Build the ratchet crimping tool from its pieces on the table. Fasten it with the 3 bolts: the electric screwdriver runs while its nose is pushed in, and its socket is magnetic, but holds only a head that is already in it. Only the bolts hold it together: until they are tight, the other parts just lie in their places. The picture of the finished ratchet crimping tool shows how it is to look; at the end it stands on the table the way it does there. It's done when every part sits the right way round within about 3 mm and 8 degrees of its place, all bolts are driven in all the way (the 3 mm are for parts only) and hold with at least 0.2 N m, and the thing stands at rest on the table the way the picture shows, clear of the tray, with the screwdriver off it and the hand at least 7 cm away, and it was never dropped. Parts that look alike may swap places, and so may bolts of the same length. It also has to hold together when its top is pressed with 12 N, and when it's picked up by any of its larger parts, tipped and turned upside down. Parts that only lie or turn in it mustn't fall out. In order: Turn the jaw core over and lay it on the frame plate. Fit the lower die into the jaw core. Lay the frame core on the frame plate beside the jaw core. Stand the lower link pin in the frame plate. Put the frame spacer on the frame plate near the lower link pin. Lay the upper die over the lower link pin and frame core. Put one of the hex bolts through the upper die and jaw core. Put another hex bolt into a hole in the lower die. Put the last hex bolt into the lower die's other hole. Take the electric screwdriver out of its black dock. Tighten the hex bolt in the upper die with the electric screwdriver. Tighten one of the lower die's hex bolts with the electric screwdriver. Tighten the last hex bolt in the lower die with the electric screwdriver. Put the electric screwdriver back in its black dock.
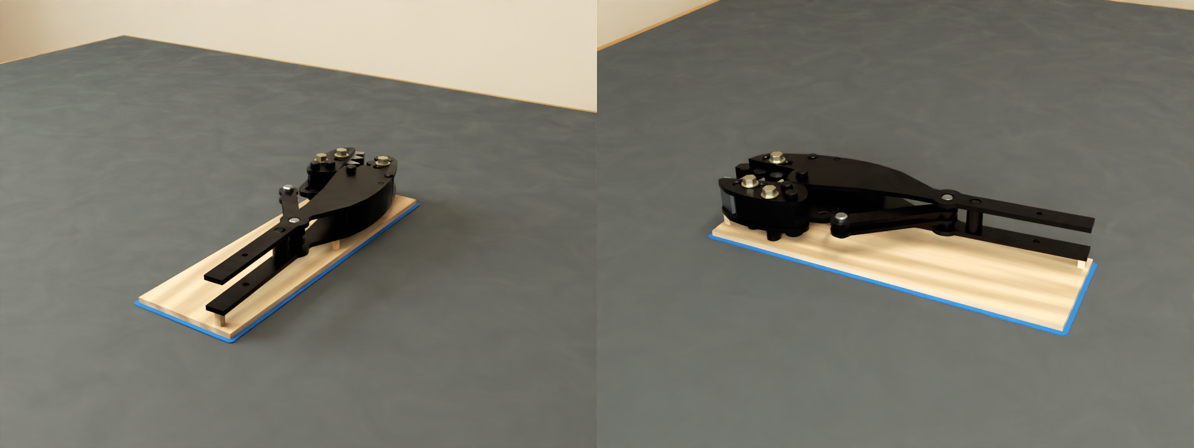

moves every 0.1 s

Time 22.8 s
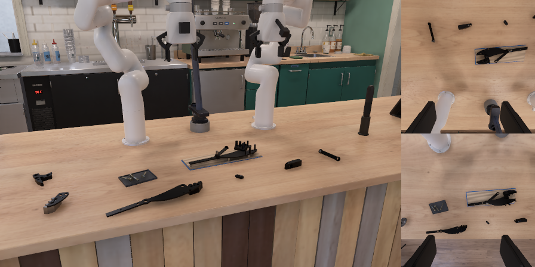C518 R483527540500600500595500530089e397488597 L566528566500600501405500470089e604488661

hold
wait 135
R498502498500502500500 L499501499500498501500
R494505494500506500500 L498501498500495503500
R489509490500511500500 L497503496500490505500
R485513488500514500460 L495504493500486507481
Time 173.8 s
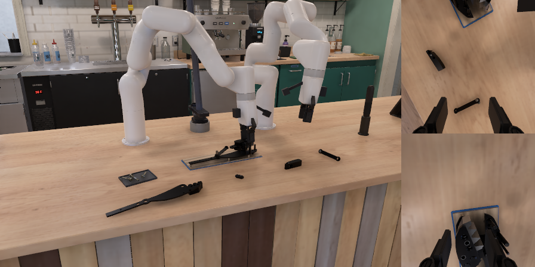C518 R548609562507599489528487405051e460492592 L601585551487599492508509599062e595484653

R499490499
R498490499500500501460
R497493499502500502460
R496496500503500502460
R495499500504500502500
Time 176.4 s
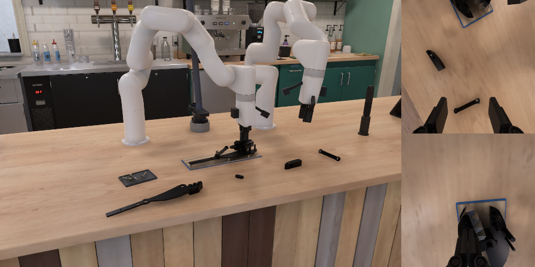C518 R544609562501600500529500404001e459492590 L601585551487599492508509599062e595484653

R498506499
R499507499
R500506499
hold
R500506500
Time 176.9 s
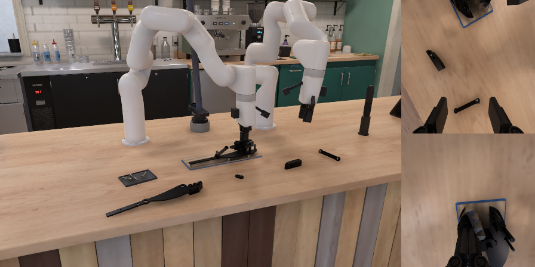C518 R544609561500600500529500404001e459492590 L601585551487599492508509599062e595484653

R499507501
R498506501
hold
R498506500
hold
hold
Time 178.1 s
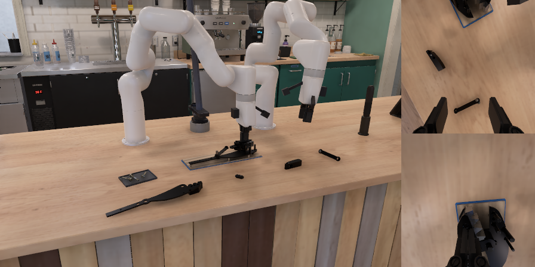C518 R544609561501600500529500404001e458492587 L601585551487599492508509599062e595484653

hold
hold
hold
hold
hold
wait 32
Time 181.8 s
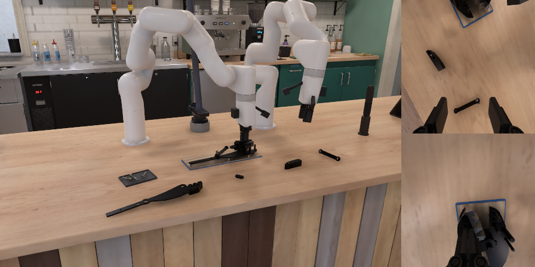C518 R544609561501600500529500404001e458492587 L601585551487599492508509599062e595484653

hold
hold
hold
hold
hold
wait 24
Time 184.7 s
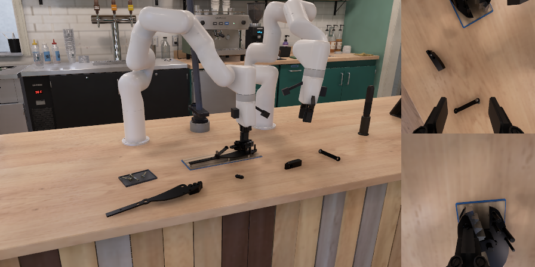C518 R544609561501600500529500404000e458492587 L601585551487599492508509599062e595484653

hold
hold
hold
hold
hold
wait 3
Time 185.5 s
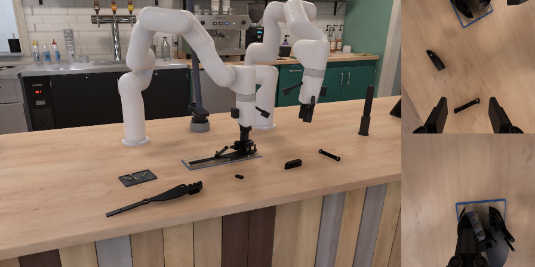C518 R544609561501600500529500404001e458492587 L601585551487599492508509599062e595484653

hold
hold
hold
hold
hold
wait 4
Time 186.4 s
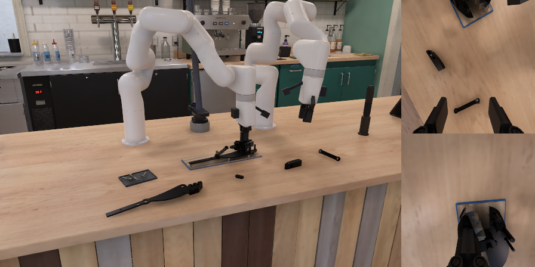C518 R544609561501600500529500404000e458492587 L601585551487599492508509599062e595484653

hold
hold
hold
hold
hold
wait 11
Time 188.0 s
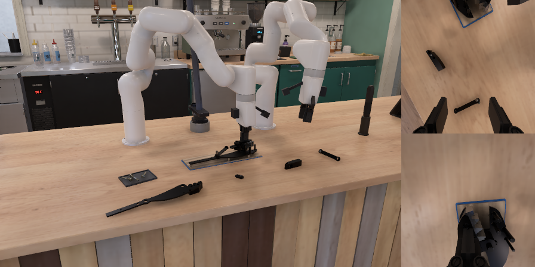C518 R544609561501600500529500404000e458492587 L601585551487599492508509599062e595484653

R498506500
hold
hold
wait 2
R498505500500500500503 L499501498500499500500
R498502500 L497503493501496499500
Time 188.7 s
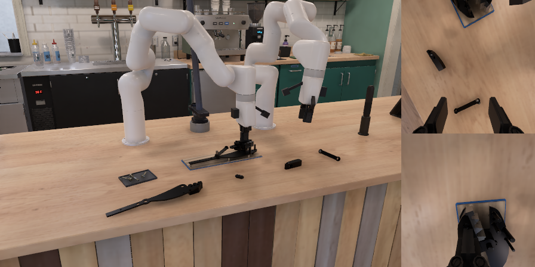C518 R544609561501600500529500404001e458492587 L601586550487599492506509599062e595484653

R496496498 L494508486502492498473
R492489497500501501500 L490514479503488498500
R487482491500503500500 L489520475503486498500
R475478480500507500500 L488523472503484497500
R470481477500508500500 L487527471503483496500
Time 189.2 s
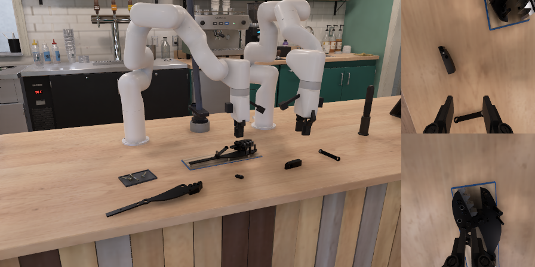C518 R536601556501600500522500403008e451488588 L595596537494600496481503598040e583484634

R466484477500508501500 L487530471503483496500
R463485473500509501500 L487531474502484497500
R462485471500509500500 L489529477502486497500
R461486472500509500500 L492523484501490497500
R461488474500509501500 L496514491500494498500
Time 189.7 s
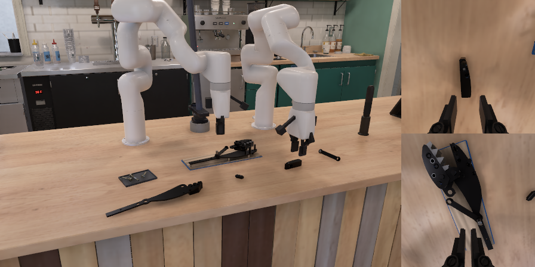C518 R516593541501600500506500400008e436484590 L590610526500600500457500590035e569492613

R460489474500510501500 L499506495
R459490474501510501500
R458490473500509500500 L500500500
R458490470500509500500
R459491472500509501500
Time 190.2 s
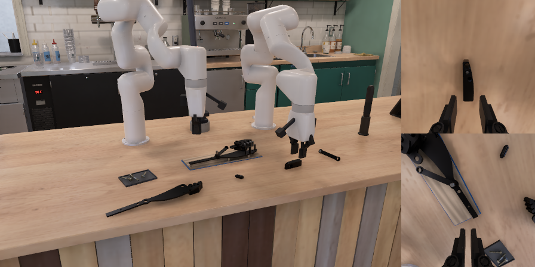C518 R493588525501600500488500401008e424483593 L589611525500600500456500590035e568494611

R457492473500510501500 L500500500
R458493475500510500500
R456495475500510500500
R458496476500509501500
R460497479500509501500
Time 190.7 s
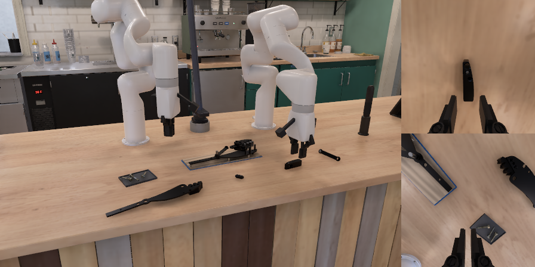C518 R470585512500600500470500405008e418483596 L590611525500600500456500590035e568494611

R465497480500508500500
R469500483500507500500
R478502488500505501500
R485502492
R493500496500501500500
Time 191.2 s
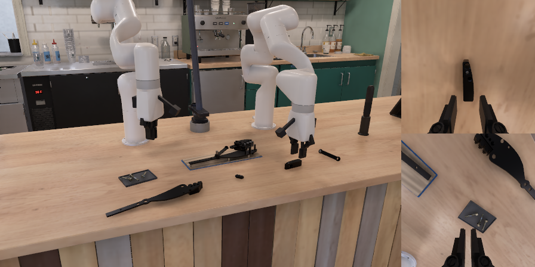C518 R457585505500600500461500408008e418483595 L589611525500600500456500590035e568494611

hold
R500500500
hold
hold
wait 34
L499503500
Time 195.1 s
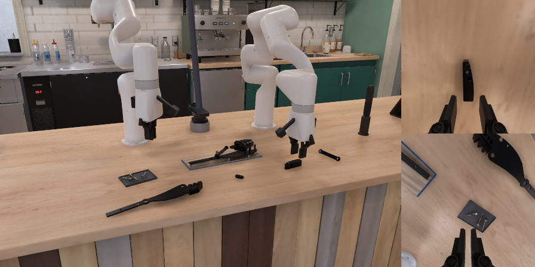C518 R457585504501600500461500408008e418483595 L590611525500600500456500590035e568494611

L499507500
L500513500
L501516500499499500500
L499516500
L499513501
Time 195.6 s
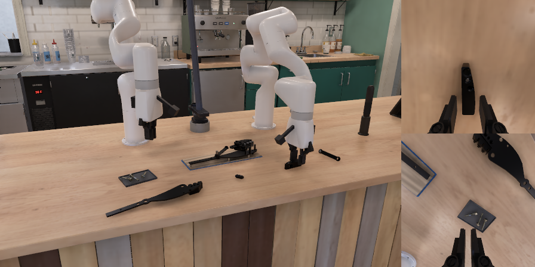C518 R457585504501600500461500408008e418483595 L589619525500600499456501590035e566496608

L500509500
L501506500
hold
L500501500
L500500500500500500472
hold
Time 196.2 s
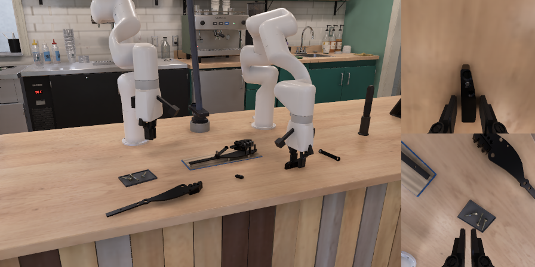C518 R457585504501600500461500408008e418483595 L589621525500600499456501590035e566497606

hold
L500500500
hold
hold
hold
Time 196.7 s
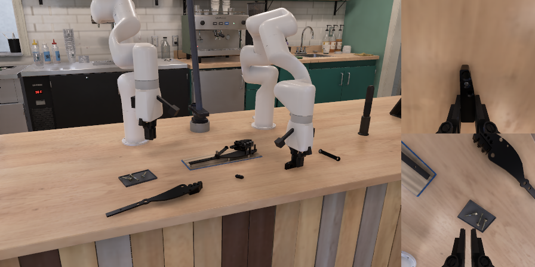C518 R457585504501600500461500408008e418483595 L589621525500600499456501590019e566497606

hold
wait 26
L500499500
L500496500
L500492500
L499485499
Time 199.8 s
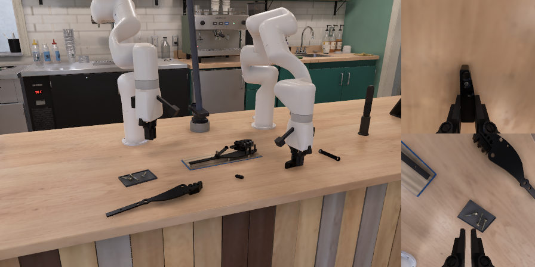C518 R457585504501600500461500408008e418483595 L589619525500600499456501590018e566496607

L500482499
L500480500500501500500
L498483501500504500500
L496486501500509500500
L494489501501513500500
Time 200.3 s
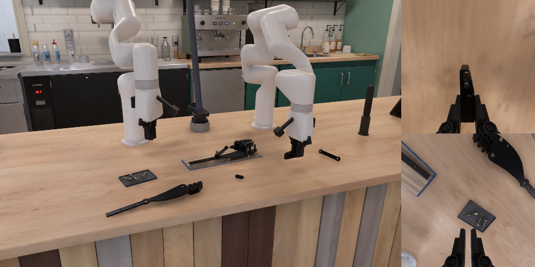C518 R457585504501600500461500408008e418483595 L588610526501600499462501592018e568493613

L491490501500516501500
L489492502500518501500
L490493503500518500500
L488494503500518500500
L488494502500518500500
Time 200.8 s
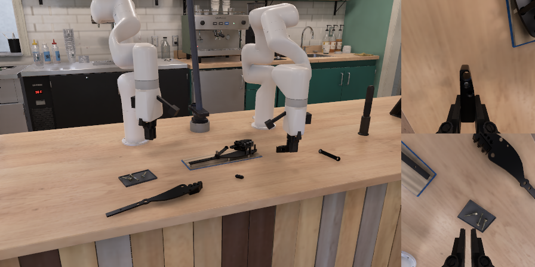C518 R457585504501600500461500408008e418483595 L583606527500600499494501600018e570490617

L489495503500518500500
L490495503500518500500
L490495502500518500500
L490496503500519500500
L490495503500518500500
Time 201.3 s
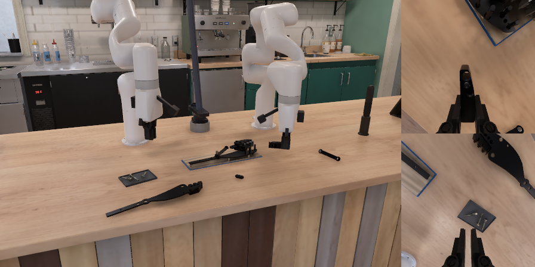C518 R457585504501600500461500408008e418483595 L578604528500600499526501597018e572489620

L490496503500518500500
L489497503500519501500
L488497503500519500500
L488497503500518500500
L488497503500518500500
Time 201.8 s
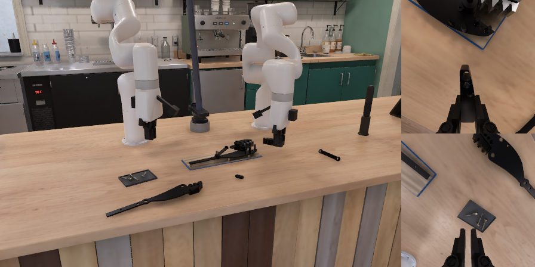C518 R457585504501600500461500408008e418483595 L571602530499600499561501580018e572488622

L489498503501518500500
L489496502500518500500
L489496502500519500500
L489498503500518500500
L489499503500518500500
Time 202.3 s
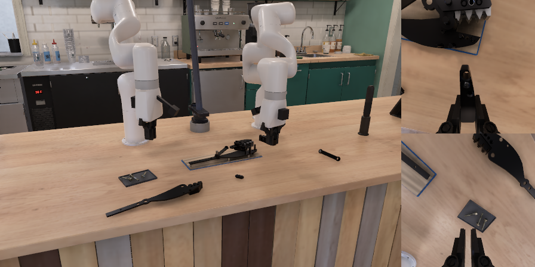C518 R457585504501600500461500408008e418483595 L565601531499600499584501554018e573487623

L489498503500518500500
L490498503501518500500
L490499503501518501500
L490499502500519500500
L490499502500518500500
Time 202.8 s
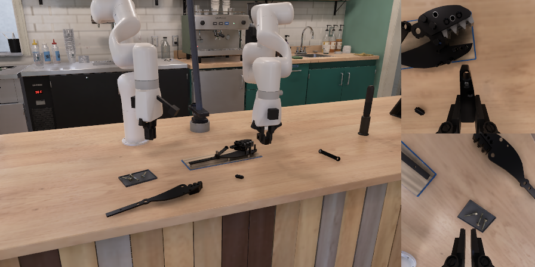C518 R457585504501600500461500408008e418483595 L560601533499600500597501525018e573487624

L488499503500518500500
L489500502500518500500
L488500502500519500500
L489500503500518500500
L489500503500518500500
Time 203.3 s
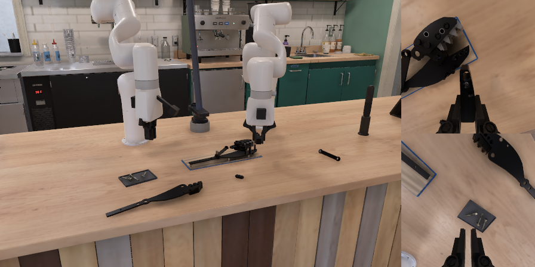C518 R457585504501600500461500408008e418483595 L553601534499600500599501486018e572487624

L488500503500518500500
L489501503500518500500
L490501503500518500500
L490501503500518500500
L489501503500518500500
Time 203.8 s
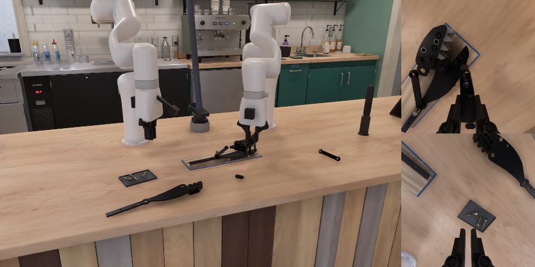C518 R457585504501600500461500408008e418483595 L547601536499600500588501452018e571487625

L489501503501518500500e494501500
L488501503501518500500
L489501502500518500500
L489503503500518500500
L489503503500519500500
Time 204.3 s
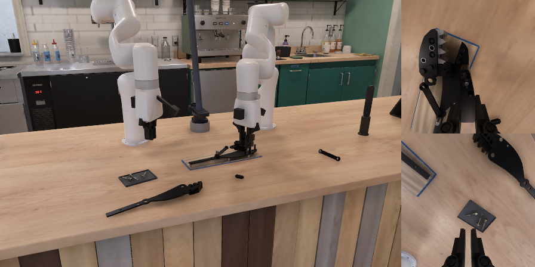C518 R457585504501600500461500408008e418483595 L542602537499600501569501428018e569488624

L490503502500518500500
L490503501500517500500
L490505502500515500500
L491506502500513500500
L495505501500507500500
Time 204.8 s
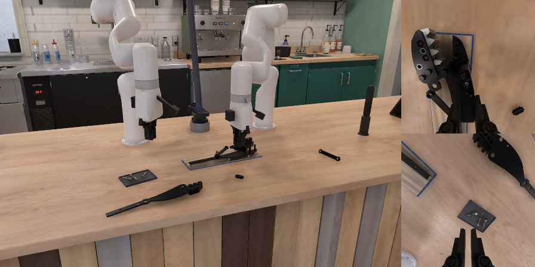C518 R457585504501600500461500408008e418483595 L536605538499600501543501410018e567489622

L498503501500503500500
L500501500
hold
hold
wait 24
L501500501
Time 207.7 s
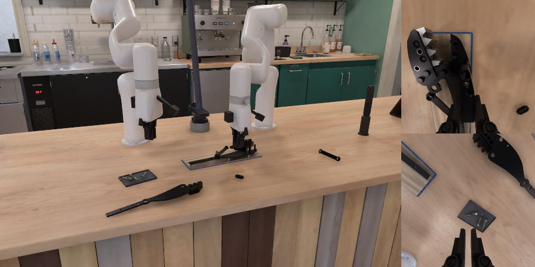C518 R457585504501600500461500408008e418483595 L535606539499600501538501408018e567489622

L502500501
L502500500
L502500499
L501502500
hold
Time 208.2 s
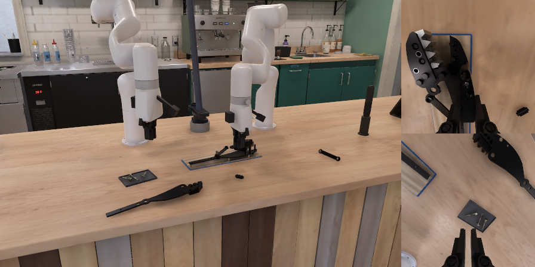C518 R457585504501600500461500408008e418483595 L536607539499600501538501408018e567489622

L500503501
L500502500
L500503501
L501501500
L501501501
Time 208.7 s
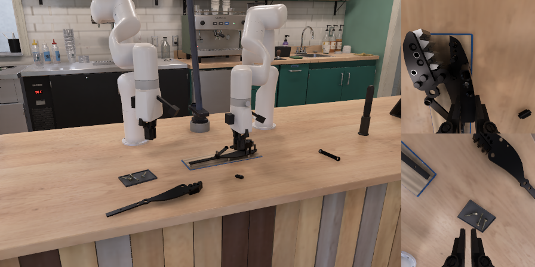C518 R457585504501600500461500408008e418483595 L536608539499600501538501408018e567489621

L500500501
L499500500
L498500499
L499500498
L500501498
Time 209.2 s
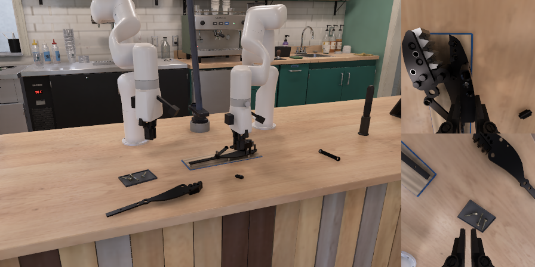C518 R457585504501600500461500408008e418483595 L536609539500600501538501408018e567489621

L502501499
L502501500499501500500
L502501501
hold
L501502501
L501502500
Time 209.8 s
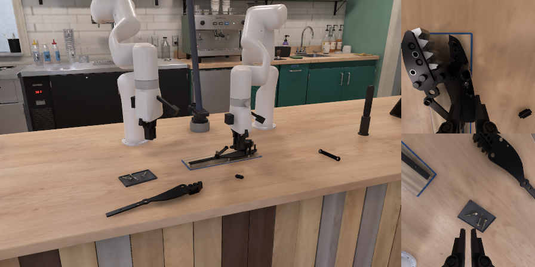C518 R457585504501600500461500408008e418483595 L536609539500600500538500407018e567489621

L500503500
L501503500
hold
hold
hold
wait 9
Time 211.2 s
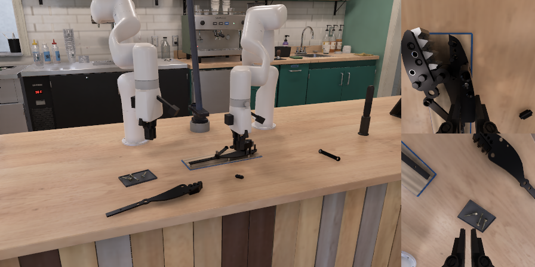C518 R457585504501600500461500408008e418483595 L536609539500600501538501407018e566489621

hold
hold
hold
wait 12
L501499500500500501500
L501498500499500502500
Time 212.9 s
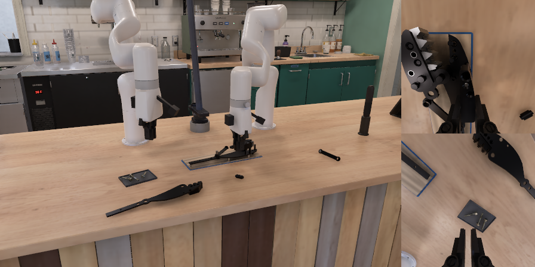C518 R457585504501600500461500408008e418483595 L536609539499600500538501408018e567489621

L501499500
L501502500
L500504500500500500500
L501506500
L501505500
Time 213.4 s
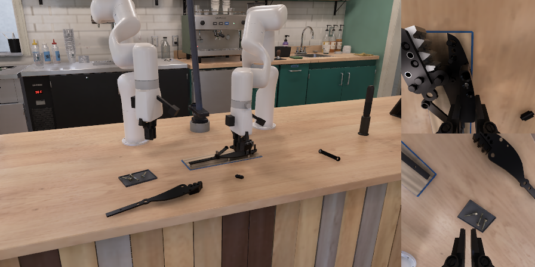C518 R457585504501600500461500408008e418483595 L536611539497600499538501408018e567489620

L501505500
L501505500
L501505501
L501505501
L501506501
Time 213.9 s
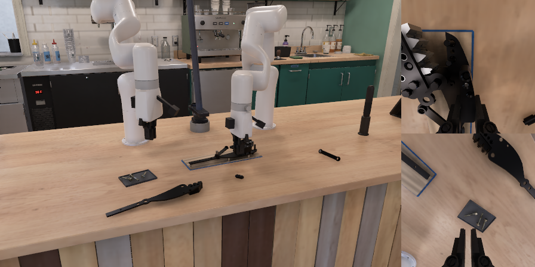C518 R457585504501600500461500408008e418483595 L536613539497600499538500408018e566490619

L501506501
L501505501
L501504501
hold
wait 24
L501502501500500500515
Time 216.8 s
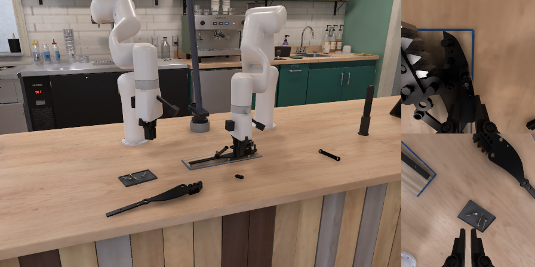C518 R457585504501600500461500408008e418483595 L536615539497600499538500408018e565491618

L501502501500500500507
hold
hold
hold
hold
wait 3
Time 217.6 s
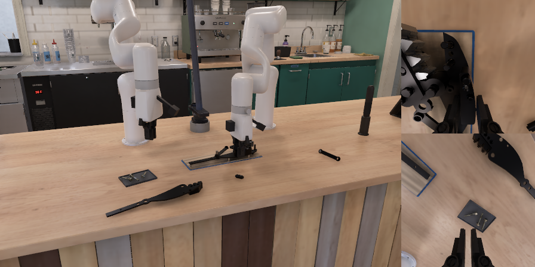C518 R457585504501600500461500408008e418483595 L536616539497600499538500408026e565491618

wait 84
L500500500
L500498500
L499493500
L499486499
L500481498
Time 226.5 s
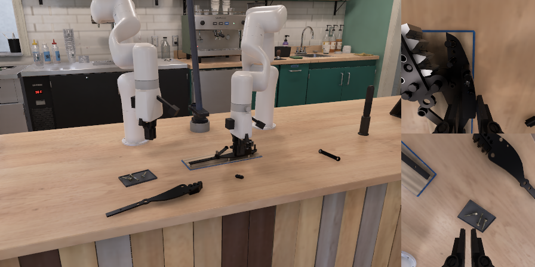C518 R457585504501600500461500408008e418483595 L536613539497600499538500407026e566490620

L503481499500499500500
L508483499501496501495
L518485500501492502500
L527487500501488503500
L532491501501484504500
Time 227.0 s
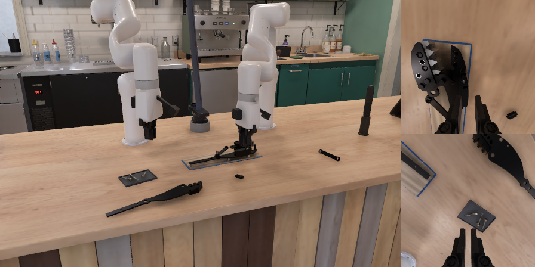C518 R457585504501600500461500408008e418483595 L543604539494600499548502412020e572487625

L536493501501482504500
L537495502501482504500
L536495502502483504500
L537496502502482504500
L537497502502482505500
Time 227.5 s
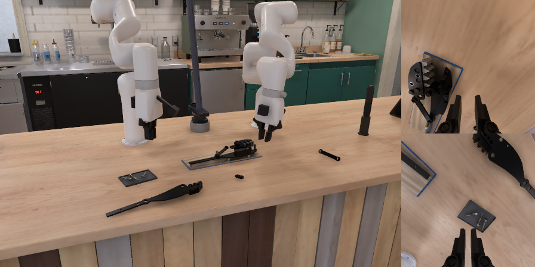C518 R457585504501600500461500408008e418483595 L563601540487599498574509434021e578485631

L536499502503483505500
L537499501503483504500
L536499500503482504500
L536500501504482504500
L537502499504483504500
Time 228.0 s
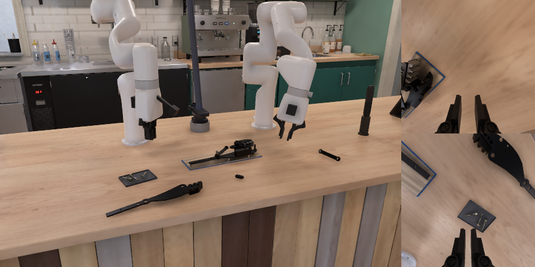C518 R457585504501600500461500408008e418483595 L582600541479598498591519463021e582485631

L537503498503483504500
L537504500504483504500
L535504500504483504500
L536506500505483505500
L537506500505484505500e501507480
